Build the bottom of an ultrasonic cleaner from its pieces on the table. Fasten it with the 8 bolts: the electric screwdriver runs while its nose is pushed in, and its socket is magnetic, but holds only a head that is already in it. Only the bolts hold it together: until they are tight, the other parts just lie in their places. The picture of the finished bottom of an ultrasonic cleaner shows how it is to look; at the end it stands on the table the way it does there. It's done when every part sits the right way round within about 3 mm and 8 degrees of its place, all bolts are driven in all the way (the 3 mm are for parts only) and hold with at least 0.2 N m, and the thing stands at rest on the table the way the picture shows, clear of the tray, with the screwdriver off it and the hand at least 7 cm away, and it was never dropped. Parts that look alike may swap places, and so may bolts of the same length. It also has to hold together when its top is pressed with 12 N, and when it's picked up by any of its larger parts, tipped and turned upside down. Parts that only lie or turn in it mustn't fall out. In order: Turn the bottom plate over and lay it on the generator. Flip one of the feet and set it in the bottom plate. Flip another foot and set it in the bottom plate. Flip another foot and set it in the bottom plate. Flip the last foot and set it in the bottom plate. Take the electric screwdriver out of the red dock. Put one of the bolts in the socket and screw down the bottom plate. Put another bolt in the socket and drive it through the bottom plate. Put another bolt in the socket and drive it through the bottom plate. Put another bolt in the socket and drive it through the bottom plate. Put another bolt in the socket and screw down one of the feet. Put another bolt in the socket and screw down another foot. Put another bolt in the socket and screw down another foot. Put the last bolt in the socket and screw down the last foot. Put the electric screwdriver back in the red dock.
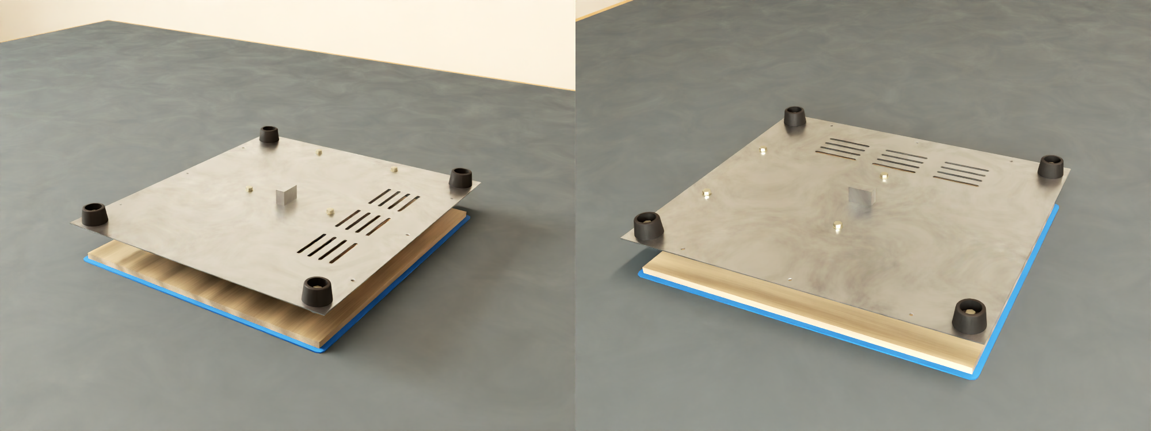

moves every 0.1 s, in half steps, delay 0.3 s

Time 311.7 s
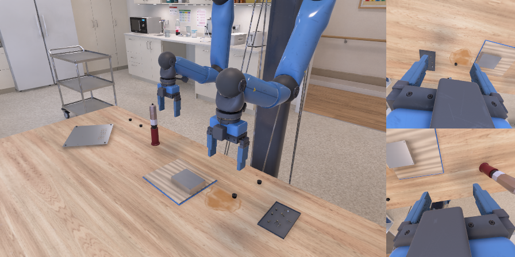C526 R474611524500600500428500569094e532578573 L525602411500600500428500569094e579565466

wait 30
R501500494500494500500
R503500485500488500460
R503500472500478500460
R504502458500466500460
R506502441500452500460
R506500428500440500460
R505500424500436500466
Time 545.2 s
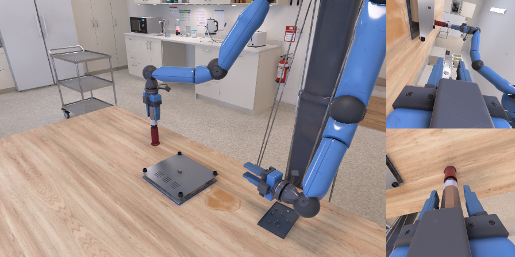C526 R450633559500600500434500575056e529567549 L548633446437500578500400500032e621574439

R500500500500500500490
R500500500500500500490
R500500500500500500490
hold
hold
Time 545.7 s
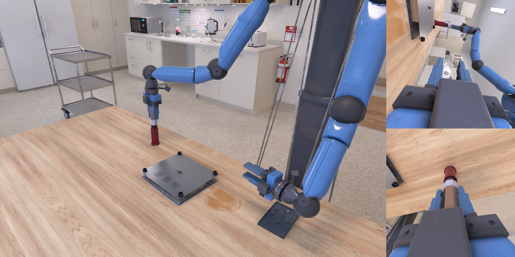C526 R450633559500600500434500575033e529567549 L548633446437500578500400500032e621574439

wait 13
R500498500
R501496502
R501490502
R500482500
R499472498
R502462499
R502456499
R500454500
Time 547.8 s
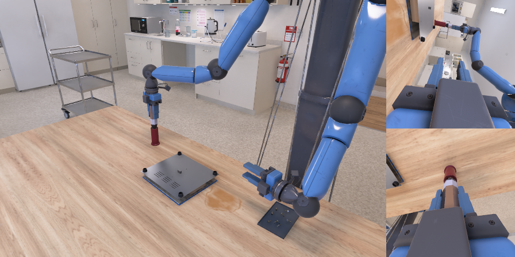C526 R450631559500600500434500575033e529567549 L548633446437500578500400500032e621574439

R500450503
R501448502
R501448502
R500450500
R500458500
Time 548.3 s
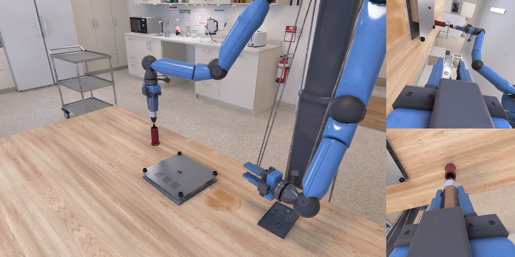C526 R450620559500600500434500575033e529567549 L548633446437500578500400500032e621574439

R500468500
R500476500
R500482500
R502488493 L503500500499500498500
R507494484 L504502499496500493540
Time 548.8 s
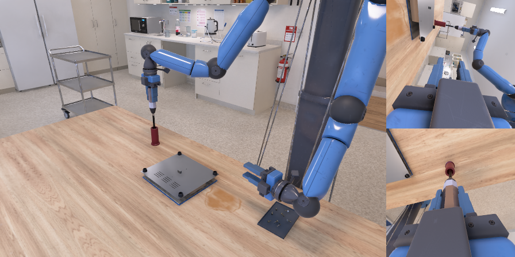C526 R450609560500600500434500575033e527566549 L548633446437500578500400500032e621574439

R511500466498500501500 L507504496494500487540
R513504446497500503500 L512506495490498482540
R514506426496500501500 L516510495487498475540
R517508414494500502500 L522512492485498466540
R522508410494502502500 L522514489482496463539
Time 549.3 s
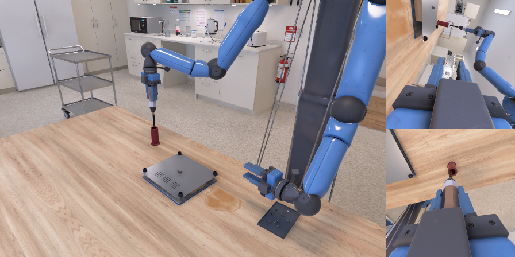C526 R451607556500600500434500575033e528567548 L548633445438505578494400502032e624575442

R527506413494502502500 L521514491481494464500
R532506412493500501500 L521512491481492464500
R536508408493500501500 L525512490482490463500
R544508405493502501500 L525510487480490462500
R548504407492502499500 L525508487480490462500
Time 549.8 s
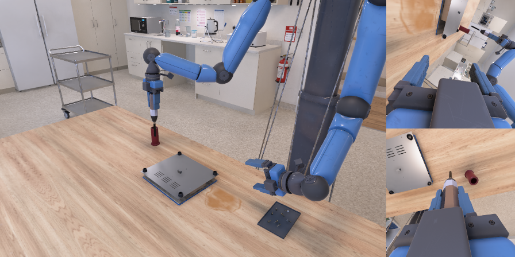C526 R456609533498600495435502576033e535570541 L554637443442536573463408516094e635578453

R554504412492500499500 L527510488479488465500
R561506419492500499500 L527510488479486468500
R566506423492502496500 L527510486478486467500
R570506422492502496500 L527508483478486467500
R573504425492502496500 L529510484476484468500
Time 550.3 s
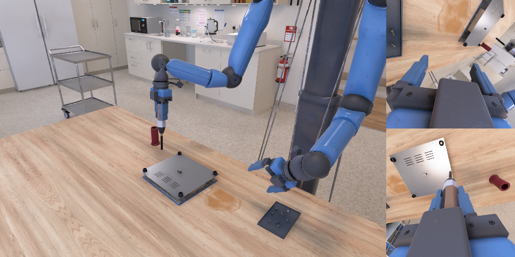C526 R468612507498599489435507576033e544573535 L561640440454568557432432526094e642578461

R572500430491500495500 L529512484476482468500
R573498438492500494500 L527508486475482469500
R577498445492502494500 L523504487474484472500
R583498450492502494500 L523504487476484473500
R587496455494500492500 L527504486474482475500
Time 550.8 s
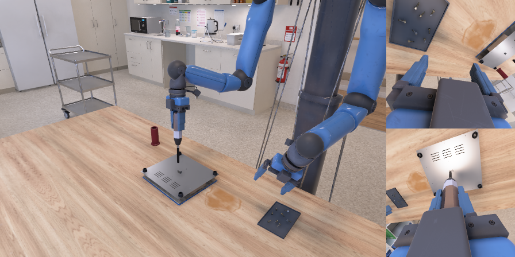C526 R490614485501598481437516576033e557576535 L569644435475592531409467525094e647578465

R576496461494500492500 L525504487477484478500
R563496467495500494500 L520502489480488482500
R544498475496500495500 L514500491487492487500
R526498484 L509500495491494492500
R512498493
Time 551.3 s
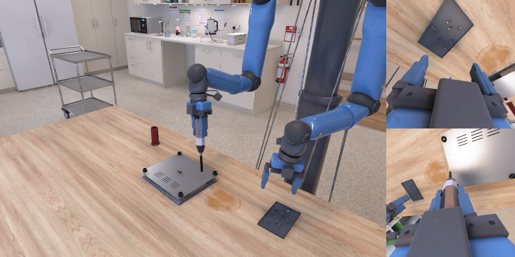C526 R510614473506597476439523576033e565578537 L575645431494599508401492515094e649577465

hold
L501498502
hold
hold
hold
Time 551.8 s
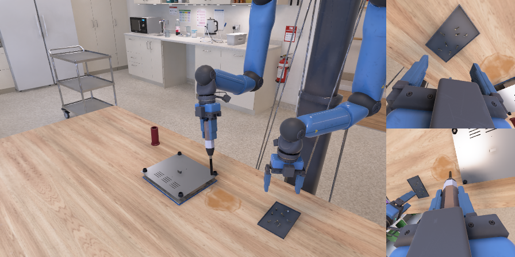C526 R517614469508596474439525575033e567578538 L577645430500600500401500511094e650577464

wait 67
L500500500500502500500
L501502502500508500500
L503502500500518500460
L504504502500532500460
L505508503501544502460
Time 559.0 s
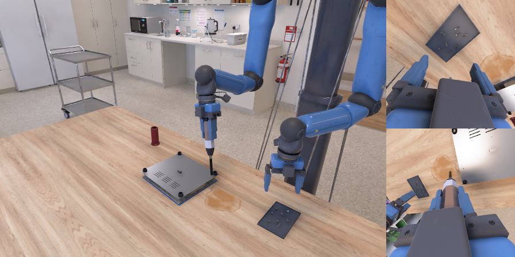C526 R516614469508596474439525575033e567578538 L577645430500600500401500512094e650577464

L507508502501554502460
L507510502500560503460
L505512503500568503460
L507512505498570501462
L508512506498566501500
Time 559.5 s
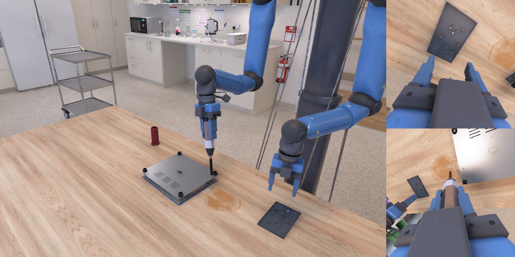C526 R516614469508596474439525575033e567578538 L578647431499600501413499550054e651577465

L508512506500564503500
L507512505500566503500
L507512505498568501500
L508512506498570501500
L509512505500570503500
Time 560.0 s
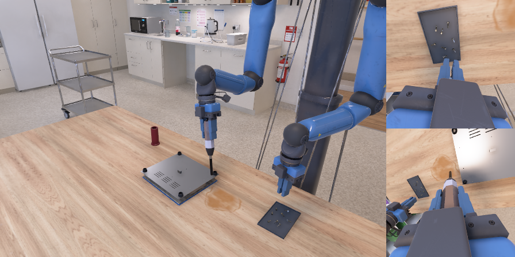C526 R516614469508596474439525575033e567578538 L580650432498600502461497592008e653577466

L510512502500566503500
L508514504498562504500
L508518506498558504500
L507520505498546501500
L504524502498534501500
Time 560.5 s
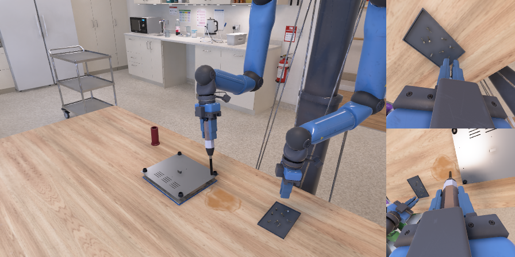C526 R516614469508596474439525575033e567578538 L582653433497600503519498598008e654577466

L503526500498522501500
L503528500500510500500
L502522499
L500514500
L500506500
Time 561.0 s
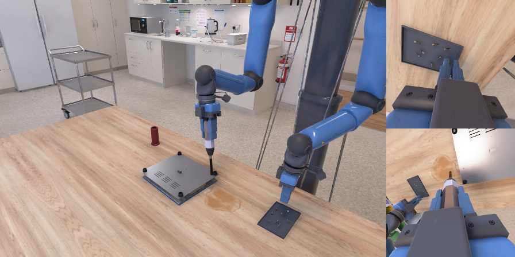C526 R516614469508596474439525575033e567578538 L584661434496600503556500583008e654577466

L500502500
hold
hold
hold
hold
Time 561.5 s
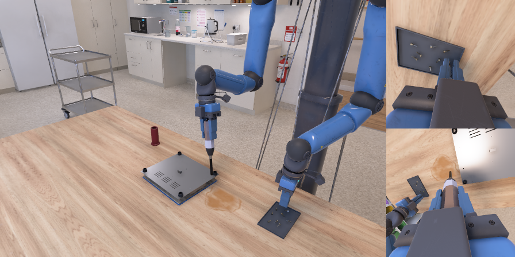C526 R516614469508596474439525575033e567578538 L584664434496600503556499583008e653577466

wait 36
L500502500
L502508499
L503514497
L502516499
L503516500
L503514500
L500512500
L499510498
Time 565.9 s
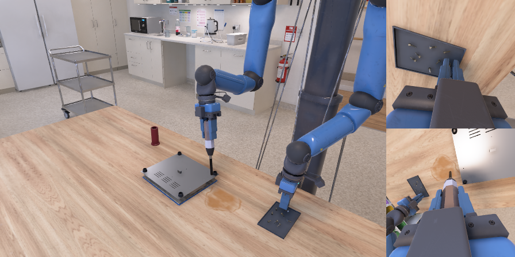C526 R516614469508596474439525575033e567578538 L584666434496600503556499583008e652577466

L500508500
L500506500
hold
L500502500
hold
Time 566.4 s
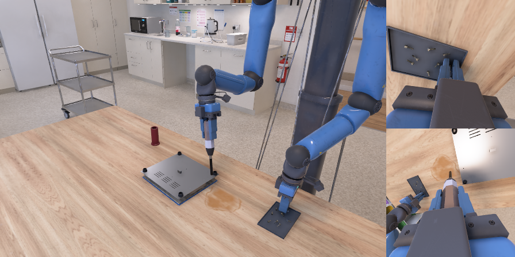C526 R516614469508596474439525575033e567578538 L584670434496600503556499583008e650577465

hold
hold
hold
L500502500500500500492
hold
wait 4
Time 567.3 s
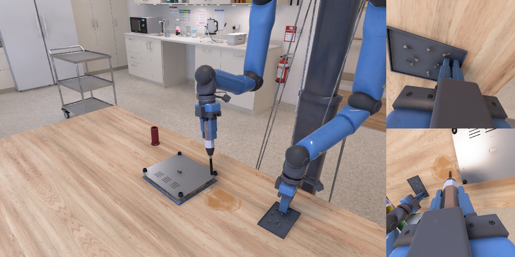C526 R517614469508596474439525575033e567578538 L584670434496600503556500583003e650577465

hold
hold
L501500502
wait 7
L500496500
L500490500
L500482500
L503476500
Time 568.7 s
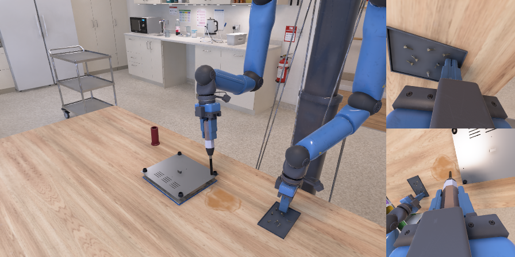C526 R516614469508596474439525575033e567578538 L584670434497600503556499583002e650577465

L503472500
L500470500
L499468498
L500470500
L500474500
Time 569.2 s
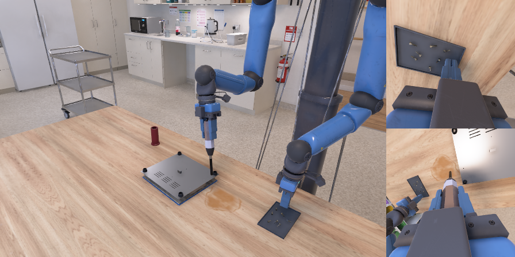C526 R516614469508596474439525575033e567578538 L584664434496600503556500583002e653577466

L500482500
L501488502
hold
L500498500
hold
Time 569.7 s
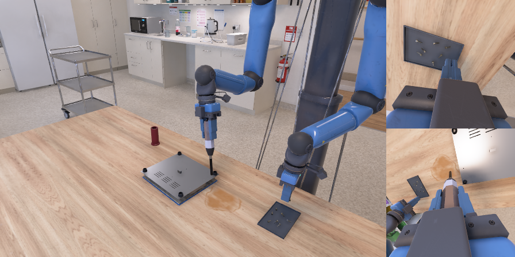C526 R516614469508596474439525575033e567578538 L584657433496600503556499583002e654577467

L500498500
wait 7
L496500501501496502500
L491500502504488502500
L485498504507476502500
L478498508511464504500
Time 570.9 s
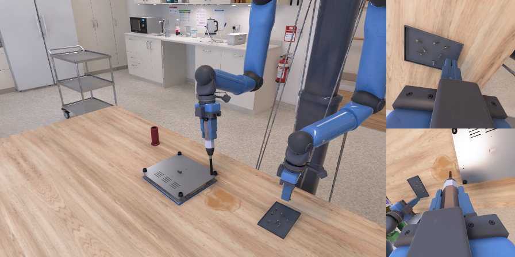C526 R516614469508596474439525575033e567578538 L584657434496600503556499583002e654576467

L468500511514450504500
L460500514519440505500
L457498514523434502500
L455498514524432501500
L455498514526432500500
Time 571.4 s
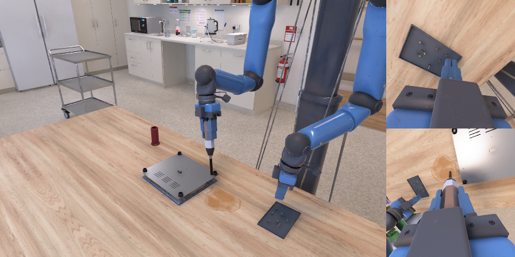C526 R517614469508596474439525575033e567578538 L577657435491599511525492597002e651577466

L456500513527434498500
L456500513529434494500
L455498511531434493500
L456498513531436493500
L457500514532436489500
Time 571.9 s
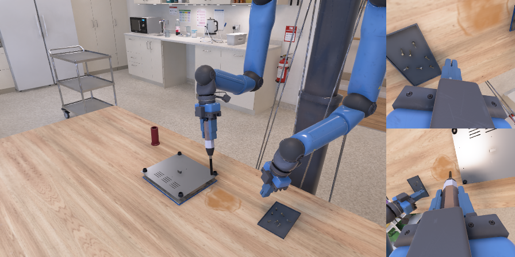C526 R516614469508596474439525575033e567578538 L565657439480595525462469587002e644578462

L457500514534438488500
L459498513535440486500
R500496500497500497500 L456498510537440485500
R499496498496500495500 L452500508537442482500
R496496498494498492500 L455500511539444481500
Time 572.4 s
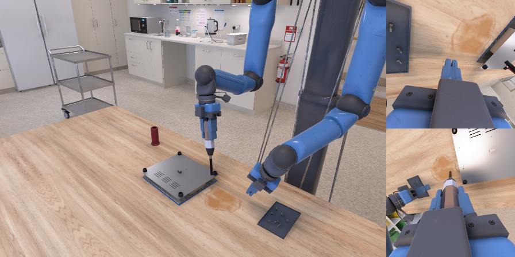C526 R516614469508596474439525575033e567578538 L552657443470587538418456537002e636578458

R496494495491498486500 L458496511540444480500
R495494494488498482500 L458494511541446477500
R495498494486496480500 L456496510541450477500
R498500494489496480500 L464500509536456481500
R499504493492496484500 L471502508530464483500
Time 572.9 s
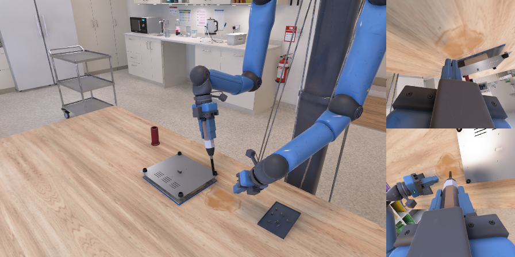C526 R516614468519593468442537572033e564577537 L538656446460576551409474467002e625576451

R502510493494498489500 L479502506521476488500
R505512493 L487500503514486491500
R506512495497500500500 L496498501507492496500
R507510496
R506506498 L501500502500500500500
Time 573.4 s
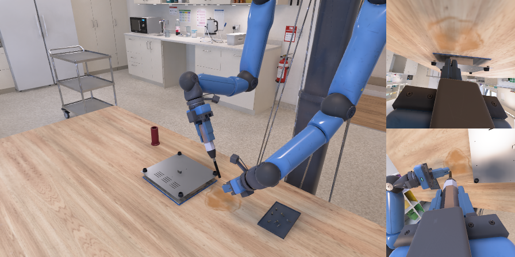C526 R516616466531587462445549568033e561577535 L531657448455568557421499438002e617574447

R504502499
R502500499
hold
hold
hold
